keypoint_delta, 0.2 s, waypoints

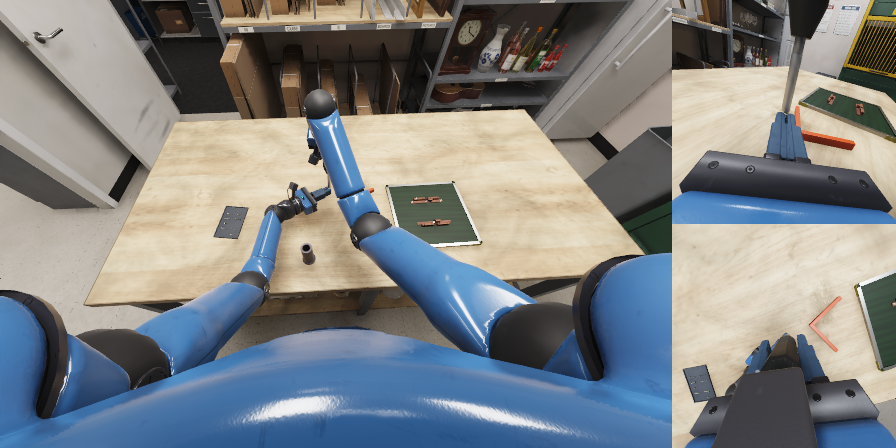R -28 519 581, 4 94 34, 99 0 -12, 37. L -34 691 569, 83 7 55, 55 0 -83, 2. Base. Camera 773, 0 86 52, 100 0 0

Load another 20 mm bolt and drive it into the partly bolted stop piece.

R498500498510499499490499502 L500499500498500504503500497 B500500500
